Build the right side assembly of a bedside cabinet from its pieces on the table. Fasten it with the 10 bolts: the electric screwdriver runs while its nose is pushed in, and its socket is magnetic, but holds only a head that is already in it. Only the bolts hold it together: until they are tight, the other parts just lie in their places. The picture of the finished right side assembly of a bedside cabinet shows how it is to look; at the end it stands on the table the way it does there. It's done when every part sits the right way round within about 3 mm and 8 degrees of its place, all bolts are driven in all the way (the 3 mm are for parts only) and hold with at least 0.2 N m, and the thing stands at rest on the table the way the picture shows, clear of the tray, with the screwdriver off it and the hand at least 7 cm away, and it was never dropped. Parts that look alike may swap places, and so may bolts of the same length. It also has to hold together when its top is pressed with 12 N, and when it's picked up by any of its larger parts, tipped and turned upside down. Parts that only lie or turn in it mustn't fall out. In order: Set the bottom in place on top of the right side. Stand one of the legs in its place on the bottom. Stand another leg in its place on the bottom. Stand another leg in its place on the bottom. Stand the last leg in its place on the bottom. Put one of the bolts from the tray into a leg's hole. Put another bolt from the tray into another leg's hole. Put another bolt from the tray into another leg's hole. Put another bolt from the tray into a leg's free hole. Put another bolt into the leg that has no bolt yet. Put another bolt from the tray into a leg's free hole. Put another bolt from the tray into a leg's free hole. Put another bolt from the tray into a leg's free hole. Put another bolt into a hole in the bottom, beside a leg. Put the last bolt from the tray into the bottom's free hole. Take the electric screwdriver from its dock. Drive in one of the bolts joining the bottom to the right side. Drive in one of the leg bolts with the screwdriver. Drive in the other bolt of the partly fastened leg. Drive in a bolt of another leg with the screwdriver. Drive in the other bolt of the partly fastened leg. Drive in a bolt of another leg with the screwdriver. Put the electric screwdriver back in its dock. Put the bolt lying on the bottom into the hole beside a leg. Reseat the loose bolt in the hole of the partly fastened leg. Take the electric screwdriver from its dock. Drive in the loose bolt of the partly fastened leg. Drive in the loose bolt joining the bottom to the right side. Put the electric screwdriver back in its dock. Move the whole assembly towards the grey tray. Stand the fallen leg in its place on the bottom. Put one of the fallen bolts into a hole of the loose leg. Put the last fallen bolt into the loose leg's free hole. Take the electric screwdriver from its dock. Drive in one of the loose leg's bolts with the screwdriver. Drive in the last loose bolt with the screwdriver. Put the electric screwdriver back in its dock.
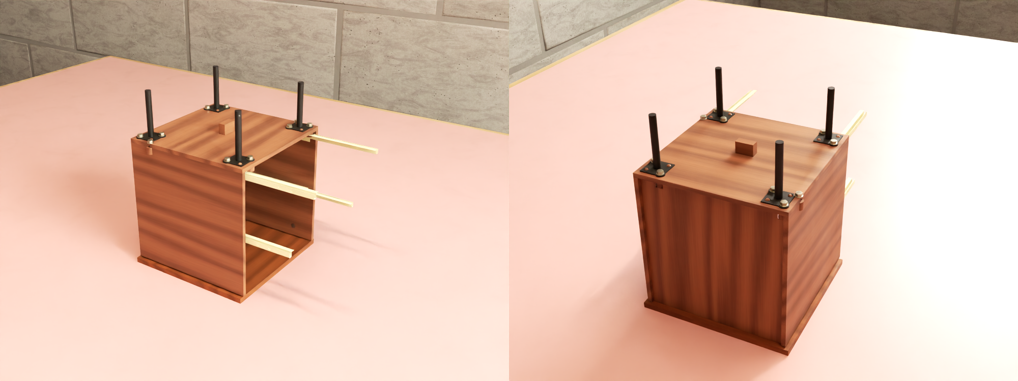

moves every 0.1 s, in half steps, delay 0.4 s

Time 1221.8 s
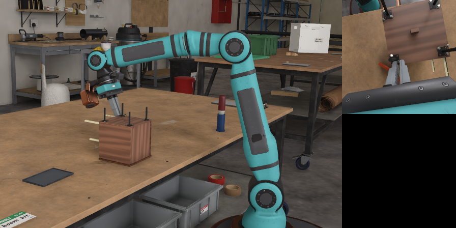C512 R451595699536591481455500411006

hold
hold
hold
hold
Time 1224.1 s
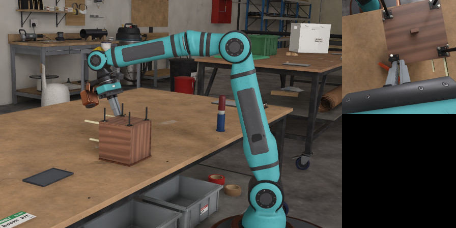C512 R451595699536591481455500411006

hold
hold
hold
hold
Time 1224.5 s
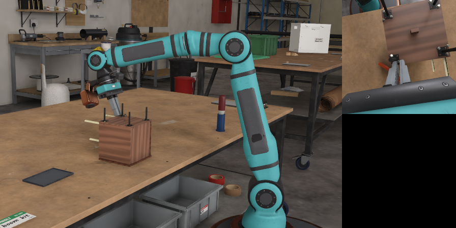C512 R451595699536591481455500411006

hold
hold
hold
hold
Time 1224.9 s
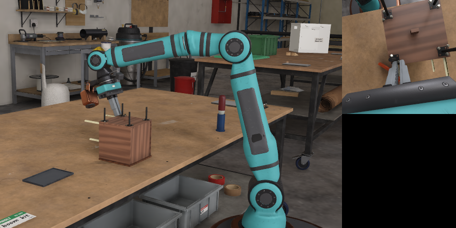C512 R451595699536591481455500411006

hold
hold
hold
hold
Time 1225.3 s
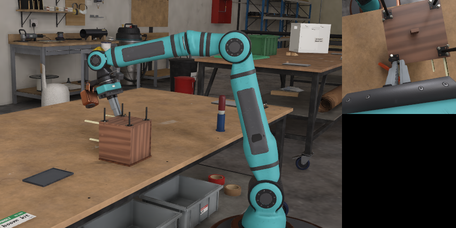C512 R451595699536591481455500411006

hold
hold
hold
hold
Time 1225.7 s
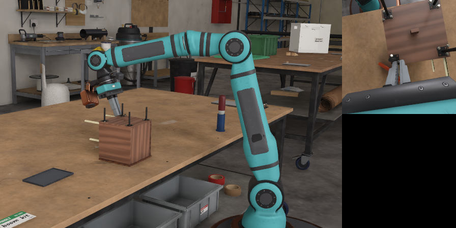C512 R451595699536591481455500411006

hold
hold
hold
hold
hold
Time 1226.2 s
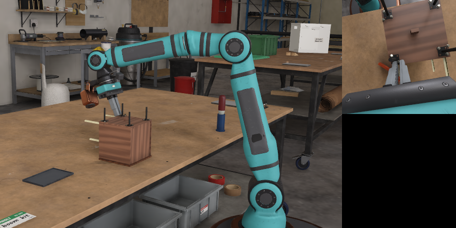C512 R451595699536591481455500411006

hold
hold
hold
R502500501
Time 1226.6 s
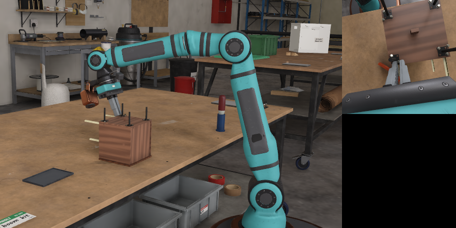C512 R451595699536591481455500411006

R502498501
hold
hold
hold
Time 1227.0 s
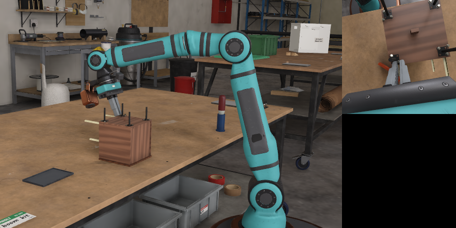C512 R451595699536591481455500411006

hold
hold
hold
hold
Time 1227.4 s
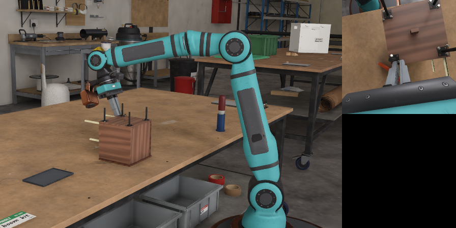C512 R451595699536591481455499411006

hold
hold
hold
hold
hold
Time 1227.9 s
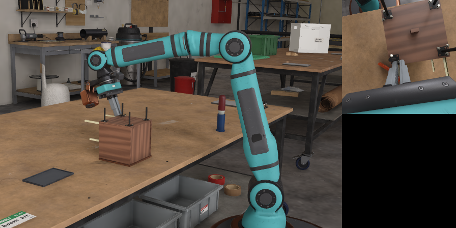C512 R451595699536592481455499411006

hold
hold
hold
hold
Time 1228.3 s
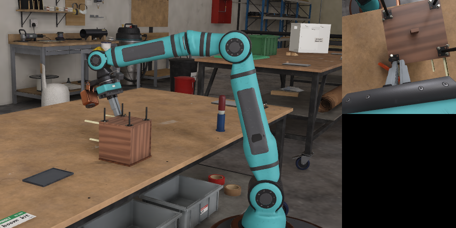C512 R451595699536592481455499411006

hold
hold
hold
hold
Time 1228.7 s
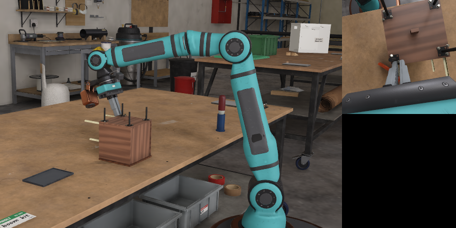C512 R451595699536592481455499411006

hold
hold
hold
hold
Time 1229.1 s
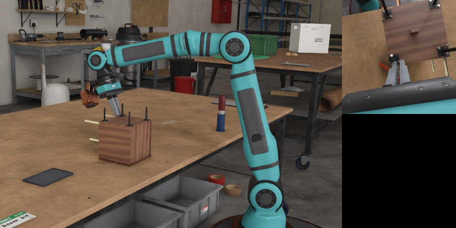C512 R451595699536592481455499411006

hold
hold
hold
hold
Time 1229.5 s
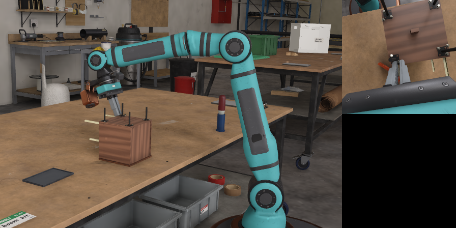C512 R451595699536592481455499411006

hold
hold
hold
hold
hold
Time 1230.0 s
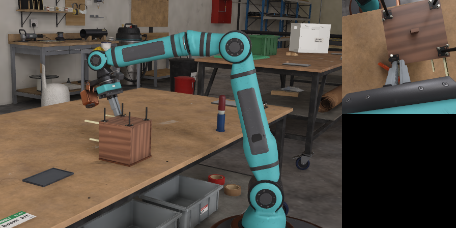C512 R451595699536592481455499411006

hold
hold
hold
hold
hold
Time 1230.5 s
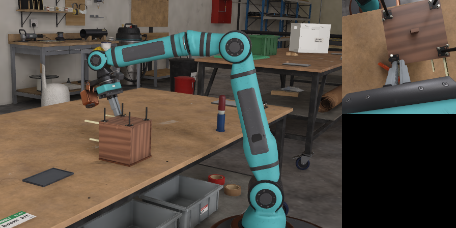C512 R451595699536592481455499411006

hold
hold
hold
hold
hold
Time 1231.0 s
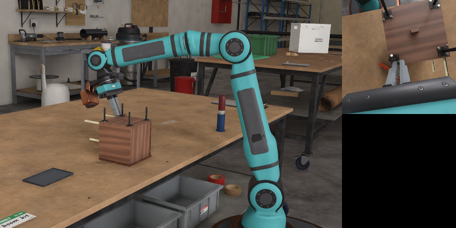C512 R451595699536592481455499411006

hold
hold
hold
R502498501500500500514
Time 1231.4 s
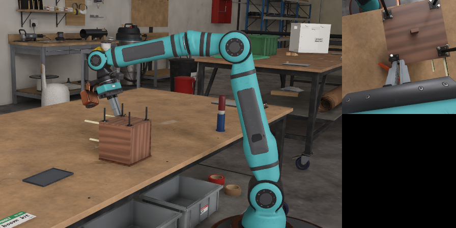C512 R451595699536592481455499411006

R502498501500500500504
R502496501
R499482502
R495468504
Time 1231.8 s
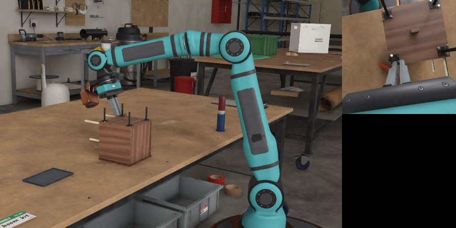C512 R451595699536592481455499411006

R491460505
R490462503
R494474502
hold
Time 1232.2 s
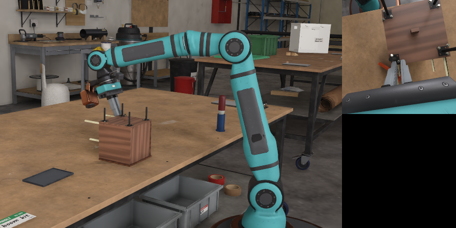C512 R451594699536591481454499411010

hold
hold
hold
hold
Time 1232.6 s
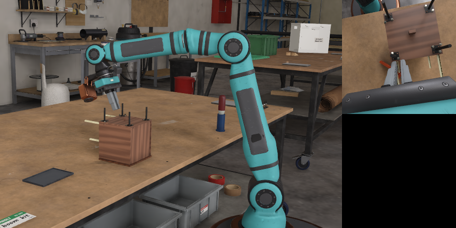C512 R449588700536592481454499411010

hold
hold
R502496501
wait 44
R505492503500500500540
R516474512501500502540
R530450525503502503540
R549428545504502507527
R564418561506504509500
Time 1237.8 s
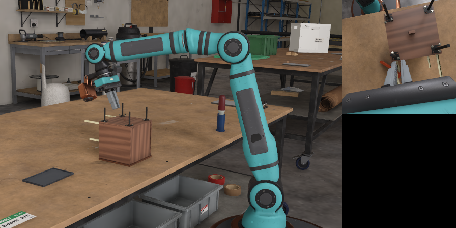C512 R449588700536591481455499411010

R578422574506504509500
R586434580506504509500
R593454583506504509500
R598470585506504509500
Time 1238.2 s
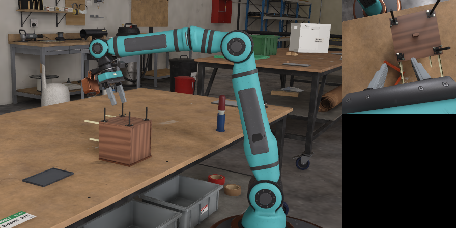C512 R452582703534592482454500411060

R603484588506504509500
R606492591506504509500
R610498592508504506500
R610500590508504506500
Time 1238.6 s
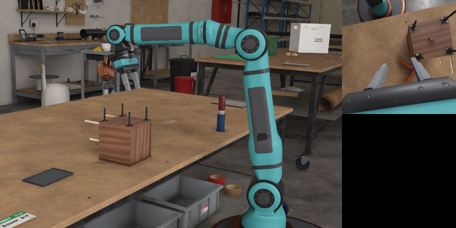C512 R466570716529595484452500412060

R611502588508504506500
R609502589506504509500
R607502589506504509500
R605504590506504509500
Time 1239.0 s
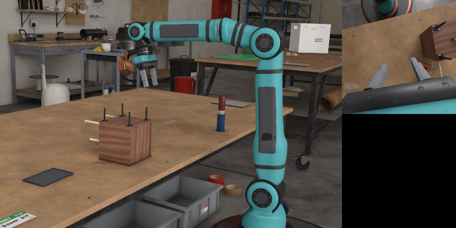C512 R484568732523596487449501414060

R605504590508504508500
R605502590508504508500
R602496593508502506500
R598494596506502507500
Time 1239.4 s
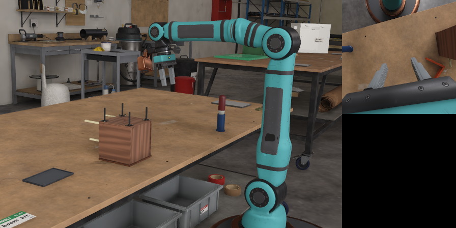C512 R503569747518598490447501415060

R598492596506504507500
R602494593506504509500
R604496592506504509500
R604502592506504509500
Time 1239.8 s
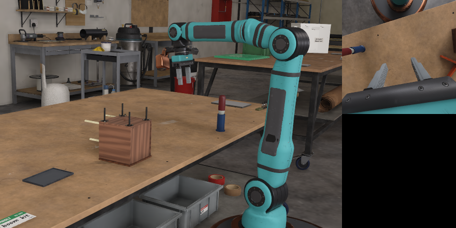C512 R521569762513599493444501417060

R603510590506504507500
R605518588508504506500
R604532586508504506500
R599542583506504507500
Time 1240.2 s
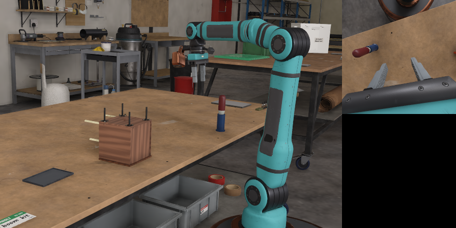C512 R538568778508600495443501418060

R579546568505504505500
R555540549503502503500
R530526525
R513510509502500501500
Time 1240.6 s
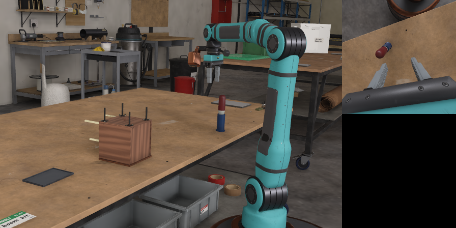C512 R556571794503600499440501420060

hold
hold
hold
hold
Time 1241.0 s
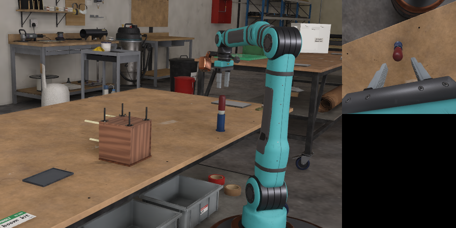C512 R568578803500600500439500421060

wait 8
R501502498
R503522497
R503546497
R503572497
R501588498
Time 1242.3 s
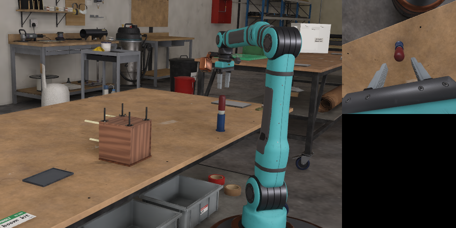C512 R568579804500600501439501421060

R501596498
R499592498
R497576497
R497558497
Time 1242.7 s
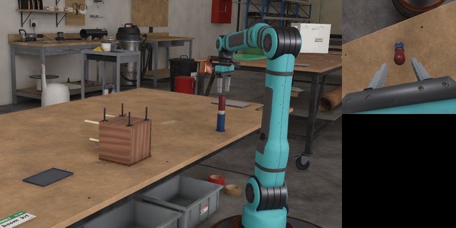C512 R568585804500600501439501421060

R496540495
R499526496
R499516496
R499510498
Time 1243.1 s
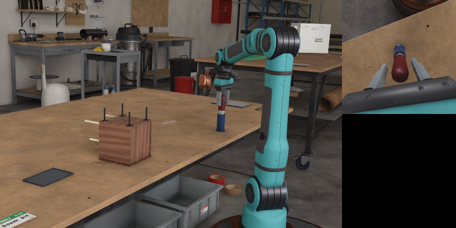C512 R568602804500600501439500421060

R499508498
R501506498
hold
R501502496500500500460
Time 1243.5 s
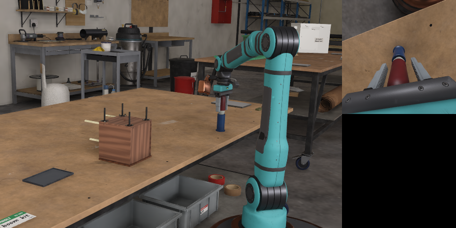C512 R568608803500600501439501421060

R501502496500500500460
R501502498500500500460
R501502498
hold
R501502498500500500460
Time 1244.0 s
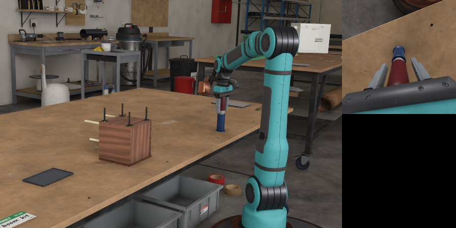C512 R568609803500600501439501421060

R499504496500500500466
hold
hold
hold
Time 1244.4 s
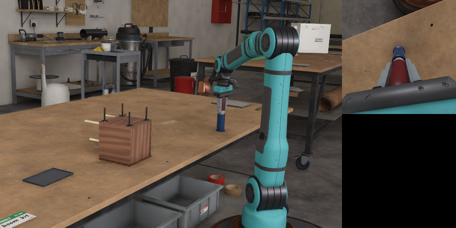C512 R568609804500600501439501421035

hold
hold
hold
hold
hold
hold
hold
hold
R499502496
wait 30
R501492496
R501466496
R503436495
R501404496
R501390496
R502384499
